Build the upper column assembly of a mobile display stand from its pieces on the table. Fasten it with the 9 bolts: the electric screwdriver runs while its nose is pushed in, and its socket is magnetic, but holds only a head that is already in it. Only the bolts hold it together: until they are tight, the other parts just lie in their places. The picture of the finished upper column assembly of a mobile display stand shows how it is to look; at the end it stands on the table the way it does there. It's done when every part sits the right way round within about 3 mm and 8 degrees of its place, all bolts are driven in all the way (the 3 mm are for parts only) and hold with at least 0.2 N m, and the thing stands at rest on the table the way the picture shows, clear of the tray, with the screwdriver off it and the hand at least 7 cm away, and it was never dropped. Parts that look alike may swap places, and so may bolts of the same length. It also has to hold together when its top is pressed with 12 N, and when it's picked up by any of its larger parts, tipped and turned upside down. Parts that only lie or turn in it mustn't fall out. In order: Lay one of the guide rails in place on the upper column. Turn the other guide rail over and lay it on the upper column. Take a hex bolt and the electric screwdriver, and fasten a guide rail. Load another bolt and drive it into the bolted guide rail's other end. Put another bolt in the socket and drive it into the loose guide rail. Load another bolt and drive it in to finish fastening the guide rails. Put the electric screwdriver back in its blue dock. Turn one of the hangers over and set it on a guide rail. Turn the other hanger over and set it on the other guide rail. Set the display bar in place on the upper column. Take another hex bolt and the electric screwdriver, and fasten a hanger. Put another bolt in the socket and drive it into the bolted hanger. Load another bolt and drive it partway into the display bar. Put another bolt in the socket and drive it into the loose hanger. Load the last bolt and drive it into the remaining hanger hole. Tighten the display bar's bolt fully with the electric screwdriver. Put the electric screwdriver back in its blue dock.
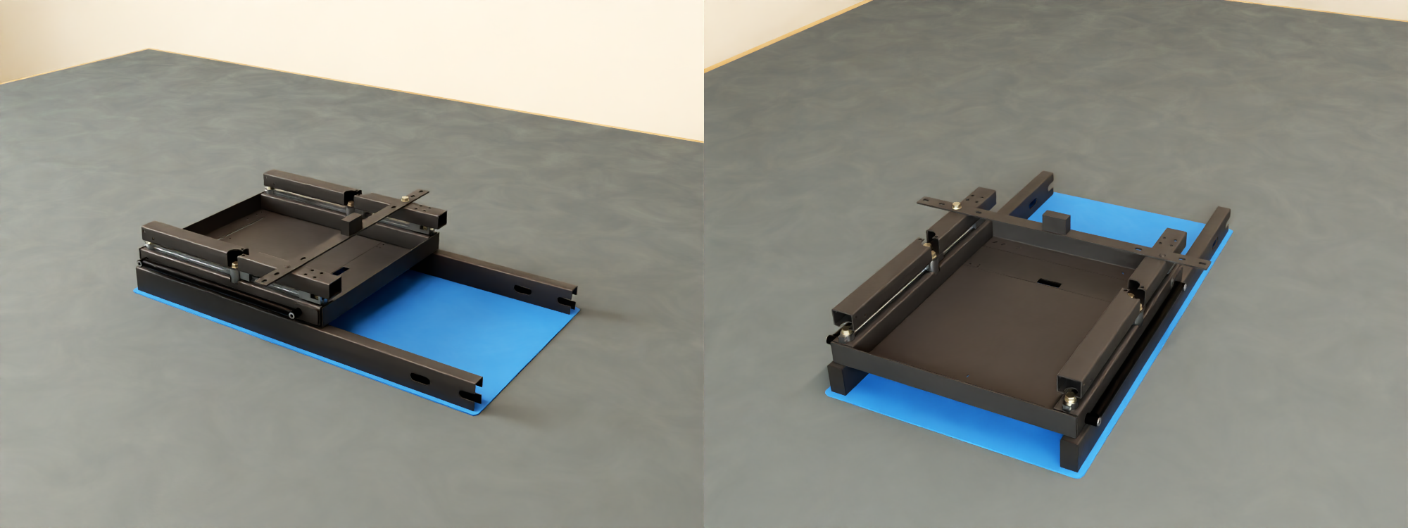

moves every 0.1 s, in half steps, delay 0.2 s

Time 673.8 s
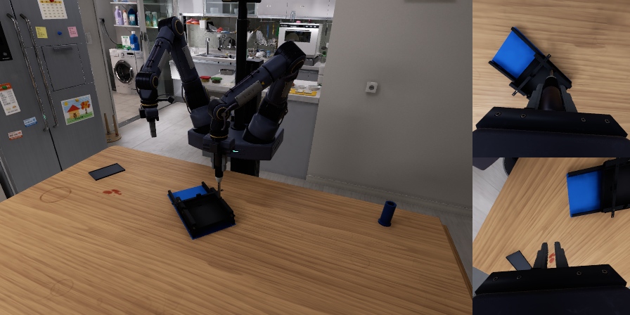C528 R415618524500600500540499408013e429514587 L488632479500600500593500462032e550532506

L502500501
L502500501
hold
hold
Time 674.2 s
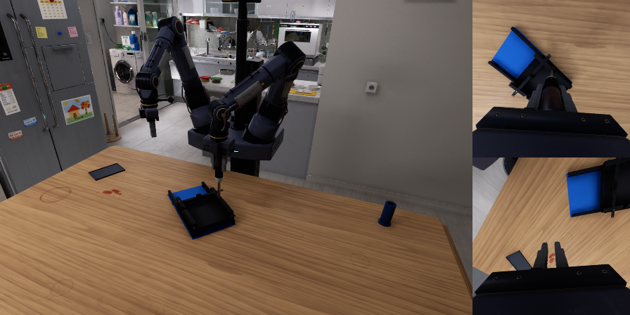C528 R415618524500600500540499408013e429514587 L488632479500600500593500462032e550532505

hold
hold
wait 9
L502498501
L502500499
